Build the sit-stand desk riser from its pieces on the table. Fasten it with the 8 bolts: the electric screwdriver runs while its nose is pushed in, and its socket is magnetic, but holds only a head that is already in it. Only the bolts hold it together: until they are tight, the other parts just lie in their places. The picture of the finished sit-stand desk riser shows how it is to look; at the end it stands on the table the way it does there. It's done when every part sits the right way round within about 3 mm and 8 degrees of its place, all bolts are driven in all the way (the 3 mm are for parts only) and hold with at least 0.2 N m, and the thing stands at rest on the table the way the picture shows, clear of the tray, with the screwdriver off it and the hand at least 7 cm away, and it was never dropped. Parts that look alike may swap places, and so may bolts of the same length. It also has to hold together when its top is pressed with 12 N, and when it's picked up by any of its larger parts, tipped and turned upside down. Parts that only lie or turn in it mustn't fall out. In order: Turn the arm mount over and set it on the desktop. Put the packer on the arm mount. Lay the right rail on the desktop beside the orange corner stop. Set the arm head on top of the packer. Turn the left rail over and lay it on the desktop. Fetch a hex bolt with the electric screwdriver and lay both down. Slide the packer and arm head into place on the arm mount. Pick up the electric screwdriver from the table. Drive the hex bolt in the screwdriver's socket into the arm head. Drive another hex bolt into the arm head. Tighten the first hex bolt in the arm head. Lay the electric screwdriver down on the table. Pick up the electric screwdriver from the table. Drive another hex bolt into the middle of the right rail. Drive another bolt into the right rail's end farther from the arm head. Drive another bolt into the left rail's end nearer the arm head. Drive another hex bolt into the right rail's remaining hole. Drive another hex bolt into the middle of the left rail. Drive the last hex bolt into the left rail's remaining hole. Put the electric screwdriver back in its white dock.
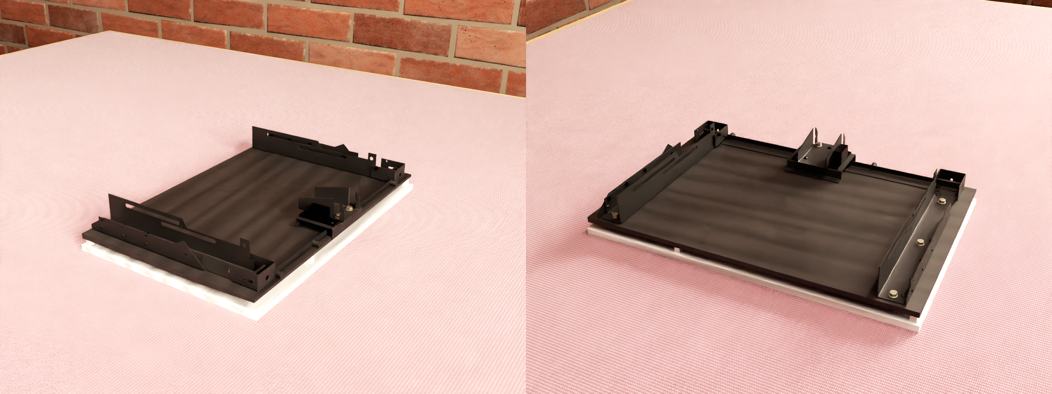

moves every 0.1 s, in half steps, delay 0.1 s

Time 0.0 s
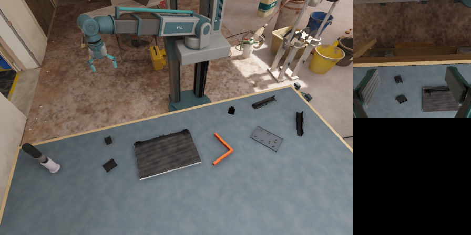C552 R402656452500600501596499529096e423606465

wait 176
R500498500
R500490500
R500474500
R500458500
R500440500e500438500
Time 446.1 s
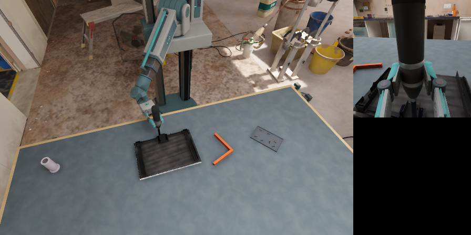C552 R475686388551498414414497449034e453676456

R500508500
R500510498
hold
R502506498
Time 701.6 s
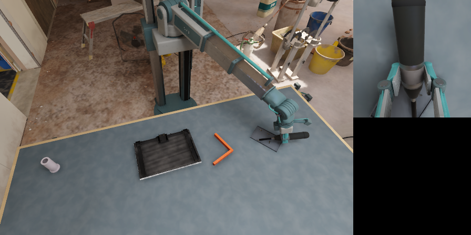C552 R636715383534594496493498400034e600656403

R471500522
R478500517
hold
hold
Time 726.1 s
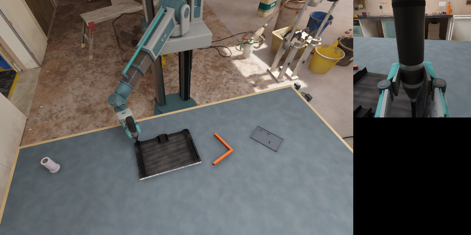C552 R450682371551500414414497449034e430674439

R498524500
R498518500
R498510500
hold
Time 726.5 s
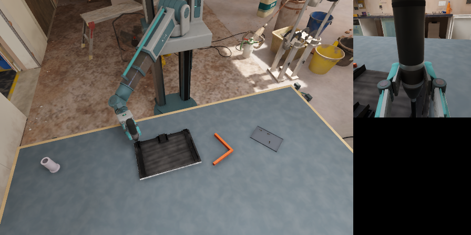C552 R449686371551500414414497449034e429678439

R498502498
hold
hold
R502498500
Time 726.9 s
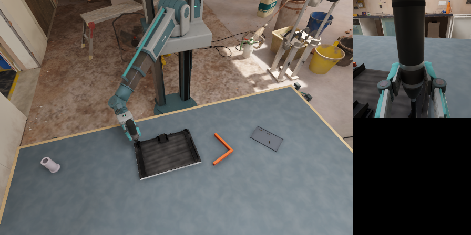C552 R449687371551500414414497449034e429678439

R502498502
R502500502
R498500502
R496500501
R496500499
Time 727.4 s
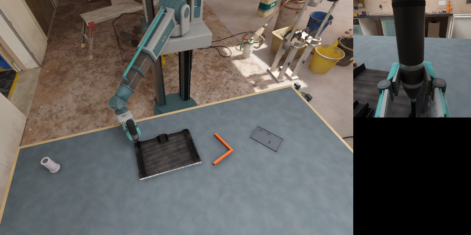C552 R449687371551500414414497449034e429678439

hold
R502500498
hold
R502500500498500500500
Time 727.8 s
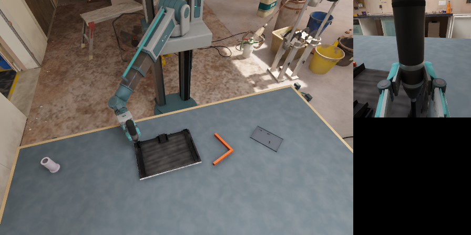C552 R449687371551500414414498449034e429679439

R500502500
hold
hold
hold
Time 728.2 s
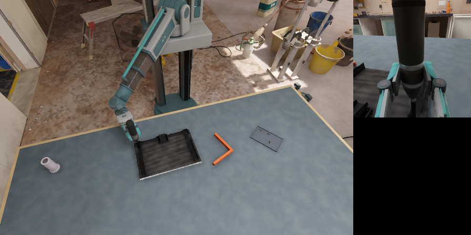C552 R449688371551500414414497449034e429679438

hold
hold
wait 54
R500502500
R500504498
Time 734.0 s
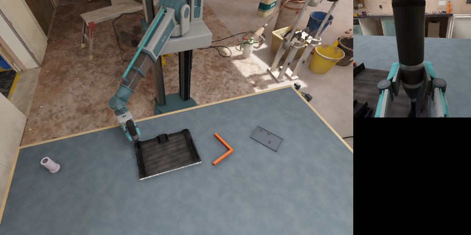C552 R449688371551500414414497449034e429679438

R498508498
R500508500
R500508500
R500506500
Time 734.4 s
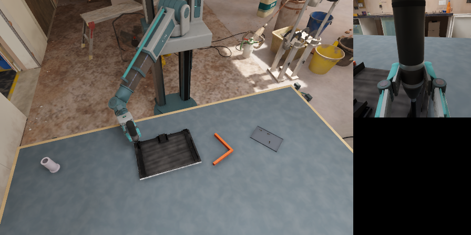C552 R449689371551500414414498449034e429680438

R500508500
hold
hold
hold
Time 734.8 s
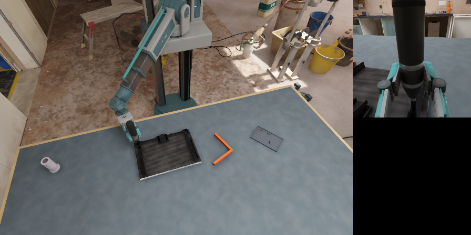C552 R449689371551500414414498449034e429681439

hold
R499506496
hold
R500506498
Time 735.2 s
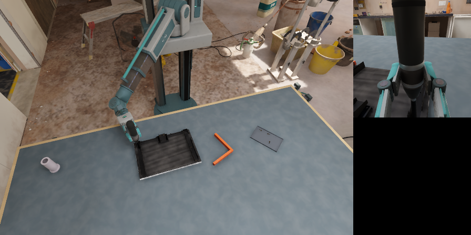C552 R449689371551499414414498449034e429681439

hold
R500506498
hold
R502506498
